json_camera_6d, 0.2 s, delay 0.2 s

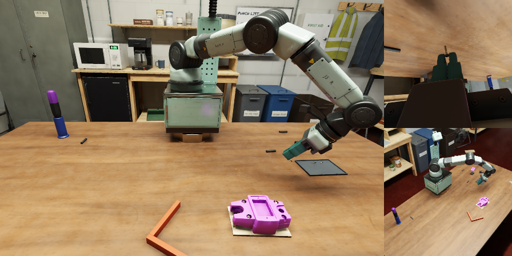R 323 86 631, -50 58 64, -58 33 -75, 6. Camera 1187, 3 -91 -41
{"arm": {"position": [0.323, 0.086, 0.631], "rotation": [0.644, 0.746, -0.170, -0.576, 0.328, -0.749], "gripper": 0.006}}

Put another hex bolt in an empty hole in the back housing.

{"arm": {"position": [0.278, 0.102, 0.570], "rotation": [0.560, 0.775, 0.291, -0.083, 0.402, -0.912], "gripper": 0.000}}
